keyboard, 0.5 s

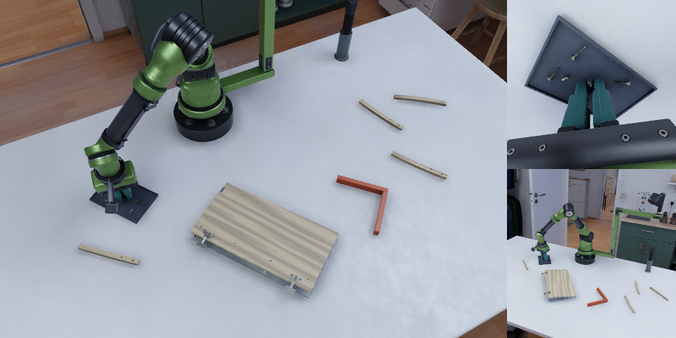R -334 948 612, -6 98 18, -95 0 -32, 11. Camera 967, 0 81 59, 100 0 0

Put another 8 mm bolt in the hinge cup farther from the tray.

> d5 f3 s13 k9 l3
